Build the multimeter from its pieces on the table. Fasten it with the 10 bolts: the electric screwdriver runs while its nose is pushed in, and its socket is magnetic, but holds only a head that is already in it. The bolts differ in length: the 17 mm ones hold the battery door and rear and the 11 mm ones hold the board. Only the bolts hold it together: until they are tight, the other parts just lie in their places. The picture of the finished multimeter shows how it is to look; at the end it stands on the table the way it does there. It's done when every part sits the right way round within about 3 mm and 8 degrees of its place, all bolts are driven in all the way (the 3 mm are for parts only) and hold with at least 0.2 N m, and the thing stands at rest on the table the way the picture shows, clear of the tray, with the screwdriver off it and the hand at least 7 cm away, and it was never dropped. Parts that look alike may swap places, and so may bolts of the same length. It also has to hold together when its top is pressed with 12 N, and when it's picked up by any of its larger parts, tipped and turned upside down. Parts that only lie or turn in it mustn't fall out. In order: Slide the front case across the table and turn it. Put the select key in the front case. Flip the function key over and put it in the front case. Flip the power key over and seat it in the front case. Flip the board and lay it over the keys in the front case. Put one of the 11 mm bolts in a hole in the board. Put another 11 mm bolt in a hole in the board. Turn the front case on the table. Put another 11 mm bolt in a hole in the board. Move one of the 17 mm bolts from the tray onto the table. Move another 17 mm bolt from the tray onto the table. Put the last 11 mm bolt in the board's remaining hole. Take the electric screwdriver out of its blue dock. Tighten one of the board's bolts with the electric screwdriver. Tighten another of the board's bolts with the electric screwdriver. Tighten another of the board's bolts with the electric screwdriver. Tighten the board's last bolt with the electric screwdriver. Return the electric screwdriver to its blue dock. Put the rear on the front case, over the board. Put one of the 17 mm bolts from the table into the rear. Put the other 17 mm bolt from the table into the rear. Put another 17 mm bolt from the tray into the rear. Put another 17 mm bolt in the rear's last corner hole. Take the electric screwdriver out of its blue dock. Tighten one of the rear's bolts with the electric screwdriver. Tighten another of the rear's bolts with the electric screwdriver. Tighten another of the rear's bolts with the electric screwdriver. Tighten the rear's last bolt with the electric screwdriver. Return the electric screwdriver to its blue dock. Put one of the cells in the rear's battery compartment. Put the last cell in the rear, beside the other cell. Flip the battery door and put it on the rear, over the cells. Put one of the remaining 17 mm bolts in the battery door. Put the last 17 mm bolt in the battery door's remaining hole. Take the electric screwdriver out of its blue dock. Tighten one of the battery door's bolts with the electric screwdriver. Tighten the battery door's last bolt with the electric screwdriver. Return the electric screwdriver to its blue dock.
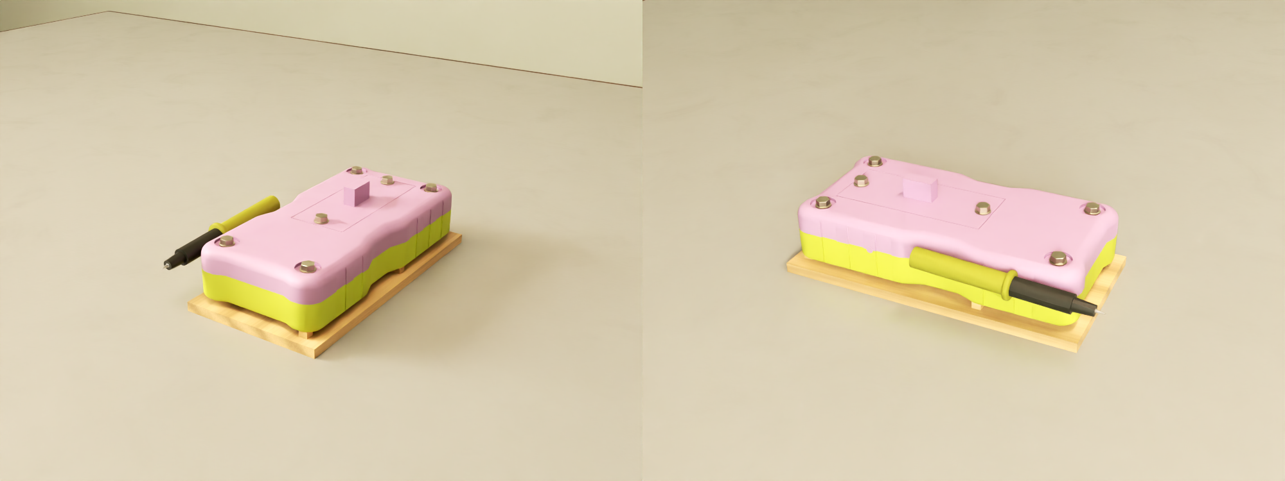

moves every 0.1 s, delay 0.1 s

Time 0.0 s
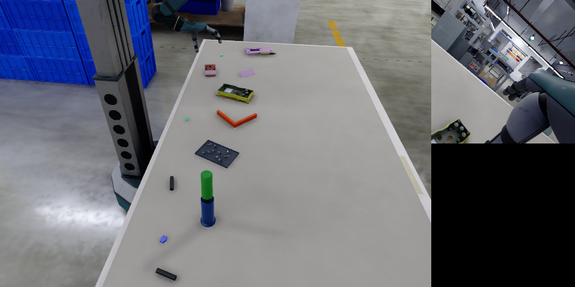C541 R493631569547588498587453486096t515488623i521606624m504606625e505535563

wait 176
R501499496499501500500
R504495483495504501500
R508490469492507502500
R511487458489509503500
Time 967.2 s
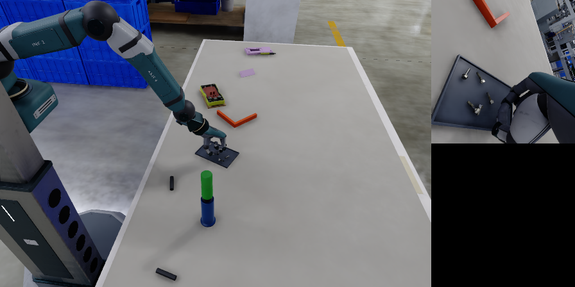C541 R501692454507595471589507545000t518540606i520550607m507545563e424565450

R500487497506509500500t502513492i501489492m500500502
R500492496508513500500t501507496i500495496m500499505
R499498496510515501500t500497500i499507500m500500506
R500499496510515500500t500499501i499505501m500500504
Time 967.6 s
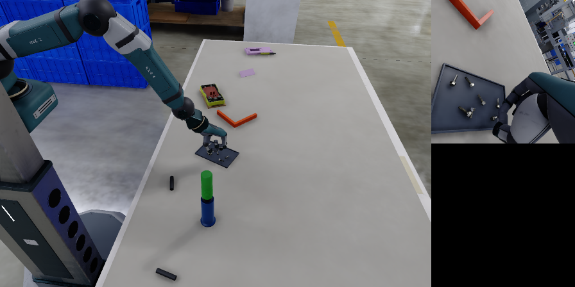C541 R500688453504598479595503532000t517540606i519550607m507544567e422562449

R500499496510515500500t501493502i499509501
R499499496510515500500t500497501i499504501m499500502
R499499496509514500500t500494500i499506500
R500499496508511500500m500500502
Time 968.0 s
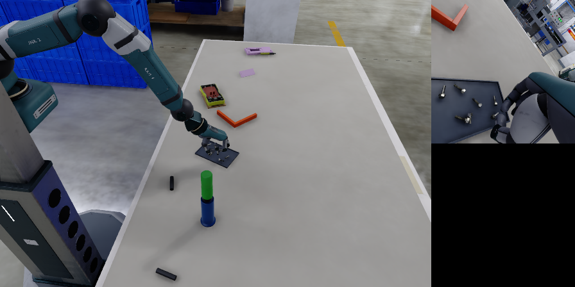C541 R500688452501600492599500514000t518536607i518558608m506544570e422561448

R500499498505507500500m500500502
Rm500500502
hold
Rm500499501
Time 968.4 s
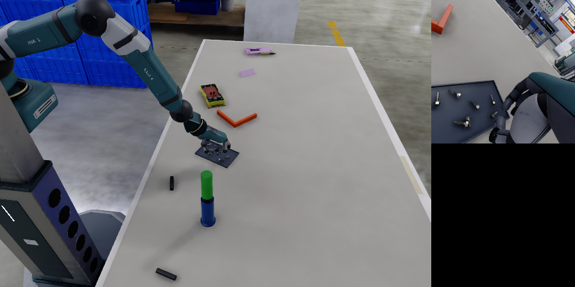C541 R500687452500600499600500502006t517532607i518562608m506544574e422561447

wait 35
Rt500504500i500496500
R504502502t501504499i501497499
R509505506t501509496i501492496m500500497
R511506508501500500500t501513493i502489493
R511506507t502515491i503487492m500500497
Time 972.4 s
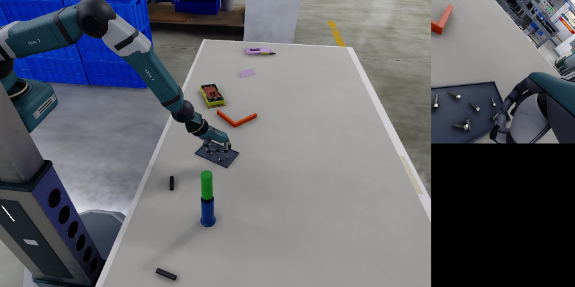C541 R502688453500600500600500503000t518537605i519558606m506543573e423563447

R507503504t502511494i502490495m500500497
Rt502511494i502490495m500500497
Rt502512493i502488494m500500497
Rt502513492i503487493m500500497
